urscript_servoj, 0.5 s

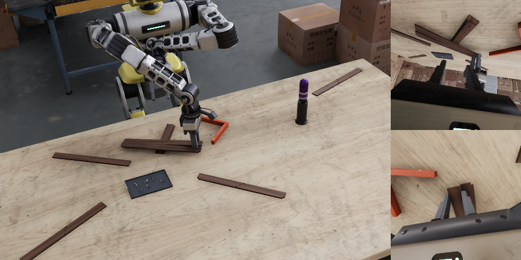R joints 104 -3 -137 64 130 -55 171, 518 -3 34, 2 4 -100, 85 -53 -1, 28. L joints 94 0 -102 128 43 -99 -65, 335 -71 148, 71 -19 -67, 26 97 0, 46. Torso joints 337. Base. Camera 1894 -436 1139, -77 24 -59, 35 93 -7
servoj([1.8144, -0.0596, -2.3909, 1.1159, 2.2704, -0.9570, 2.9809]) # right
rq_move(191) # right
servoj([1.6411, -0.0047, -1.7728, 2.2402, 0.7463, -1.7300, -1.1421]) # left
rq_move(149) # left
set_torso([0.337])
set_base([0.000, 0.000, 0.0000])

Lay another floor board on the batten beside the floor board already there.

servoj([1.8178, -0.0536, -2.3909, 1.1277, 2.2674, -0.9441, 2.9843]) # right
rq_move(156) # right
servoj([1.6412, -0.0048, -1.7723, 2.2398, 0.7472, -1.7299, -1.1427]) # left
set_base([0.000, 0.000, -0.0004])
